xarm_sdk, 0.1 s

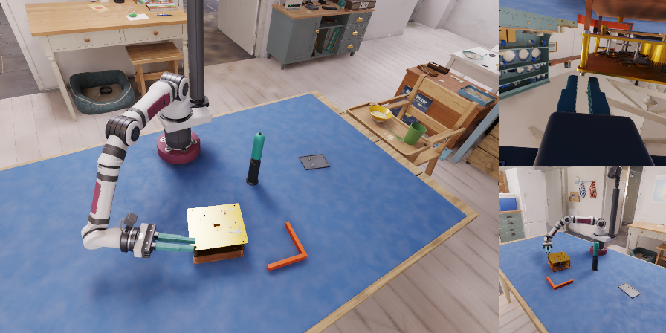R 473 -149 96, 51 86 -9, -86 51 -1, 12. Camera 864 -286 812, -57 43 -70, 51 85 11
arm.set_servo_cartesian([472.7, -148.9, 96.3, -173.0, 84.9, -113.8])
arm.set_gripper_position(131)

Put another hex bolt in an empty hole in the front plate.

arm.set_servo_cartesian([472.5, -134.6, 116.9, -191.6, 83.1, -128.7])
